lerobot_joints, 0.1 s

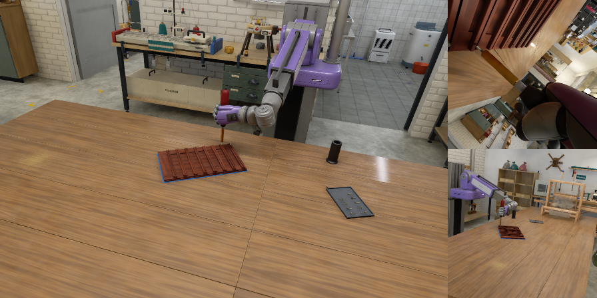R joints 7 70 104 -77 -93 15, 511 -270 143, -77 -63 -8, 63 -75 -19, 0, tips 36 64 103, 19 31 74, 5 29 74, -8 26 68, -20 28 66. Torso joints 655. Base. Camera 1623 38 663, -83 -20 -52, -27 96 5
{"j1.pos": 6.7, "j2.pos": 70.2, "j3.pos": 103.8, "j4.pos": -77.4, "j5.pos": -93.2, "j6.pos": 14.7, "grip.pos": 0, "thumb_x.pos": 35.9, "thumb_y.pos": 64.0, "thumb_z.pos": 102.6, "index_x.pos": 19.1, "index_y.pos": 31.5, "index_z.pos": 73.5, "middle_x.pos": 5.1, "middle_y.pos": 28.9, "middle_z.pos": 74.0, "ring_x.pos": -8.4, "ring_y.pos": 26.0, "ring_z.pos": 68.4, "little_x.pos": -19.6, "little_y.pos": 27.8, "little_z.pos": 66.3, "t1.pos": 655.0, "forward.pos": 0.0, "left.pos": 0.0, "turn_left.pos": 0.0}

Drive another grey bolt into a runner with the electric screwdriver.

{"j1.pos": 6.8, "j2.pos": 70.4, "j3.pos": 103.1, "j4.pos": -77.2, "j5.pos": -93.1, "j6.pos": 14.8, "grip.pos": 0, "thumb_x.pos": 34.3, "thumb_y.pos": 65.4, "thumb_z.pos": 102.0, "index_x.pos": 19.5, "index_y.pos": 30.4, "index_z.pos": 69.5, "middle_x.pos": 5.1, "middle_y.pos": 28.9, "middle_z.pos": 73.9, "ring_x.pos": -8.7, "ring_y.pos": 26.0, "ring_z.pos": 67.3, "little_x.pos": -17.8, "little_y.pos": 28.8, "little_z.pos": 52.4, "t1.pos": 655.1, "forward.pos": -0.1, "left.pos": 0.2, "turn_left.pos": 0.0}
